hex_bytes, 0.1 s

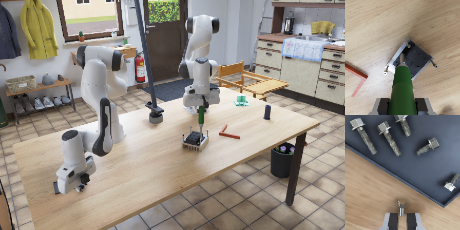R -458 822 1023, -1 100 -1, 46 1 89, 10. L 140 606 1388, 0 100 -2, -99 0 -16, 30. Camera 845, -1 41 91, 100 3 0

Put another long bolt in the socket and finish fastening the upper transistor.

7FF8028198008007FFE067FF7FD81B8008007FFFF5
